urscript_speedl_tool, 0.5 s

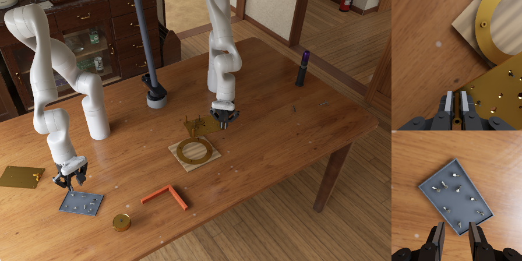R -446 1072 845, 0 100 0, -70 0 -71, 30. L 123 1082 1183, 1 100 0, -98 1 21, 9. Camera 1194, 0 69 72, 100 0 0

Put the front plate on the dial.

speedl(in_tool([0.000, 0.000, 0.000, 0.00, 0.00, 0.00]), a=5) # right
rq_move(164) # right
speedl(in_tool([0.050, 0.135, -0.009, 0.01, -0.01, -0.36]), a=5) # left
rq_move(254) # left
